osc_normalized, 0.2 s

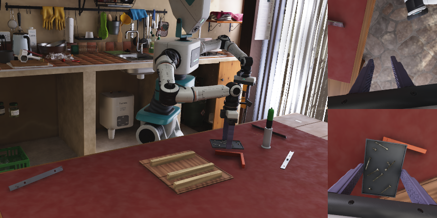R 414 -361 74, 0 -1 -100, 32 -95 1, 96. L 409 281 112, 0 1 -100, -98 22 0, 43. Base. Camera 589 -1949 702, -29 91 -29, 95 31 5

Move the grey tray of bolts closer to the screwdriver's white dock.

[0.009, 0.218, -0.002, -0.002, 0.000, 0.122, -0.34, 0.000, 0.000, 0.000, 0.000, 0.000, 0.000, 0.32, 0.000, 0.000, 0.000]
